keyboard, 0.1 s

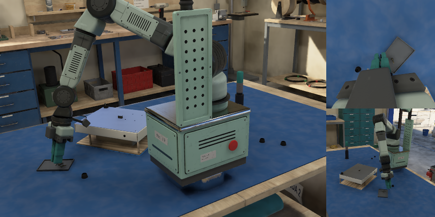R -392 557 1087, -21 96 -19, -69 0 72, 8. Camera 608, -2 34 94, 100 5 0

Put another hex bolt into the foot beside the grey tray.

> d5 f1 s6 i2 l3 x8
